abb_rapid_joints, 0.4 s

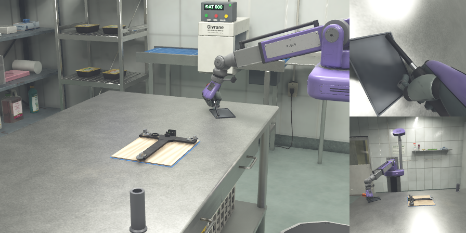R joints 21 73 128 10 -58 -81, 631 -212 15, -9 -46 -89, 60 69 -41, 0, tips 36 65 101, 19 31 74, 6 29 74, -8 25 70, -21 27 69. Torso joints 684. Base. Camera -76 1996 652, 37 -88 -28, -92 -38 -1
MoveAbsJ [20.8,72.5,127.7,10.2,-57.5,-81.1], vmax, fine, tool0;
g_MoveTo 0.0;
Set_thumb [36.1,65.2,101.4];
Set_index [19.1,31.0,73.6];
Set_middle [5.9,28.7,73.9];
Set_ring [-8.2,25.4,69.7];
Set_little [-20.6,27.0,68.7];
Set_torso [684.4];
Set_base [0.0,0.0,0.0];

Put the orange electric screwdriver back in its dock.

MoveAbsJ [18.5,73.5,140.6,0.4,-63.5,-69.0], vmax, fine, tool0;
Set_thumb [34.1,68.3,99.7];
Set_index [20.0,29.6,70.5];
Set_middle [6.0,28.7,73.0];
Set_ring [-8.2,28.3,51.6];
Set_little [-17.6,28.0,52.6];
Set_base [0.0,0.1,0.0];
